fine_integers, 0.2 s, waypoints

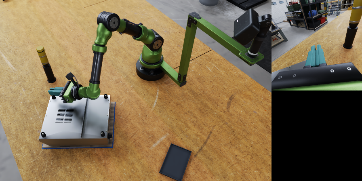R 543 -49 120, 65 -72 -24, -74 -67 1, 5. Camera 634 804 997, -36 -55 -75, -83 56 -1
54276,-4950,11981,19595,-8597,15349,455

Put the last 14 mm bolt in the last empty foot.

54208,-4910,10938,19696,-8639,15347,10
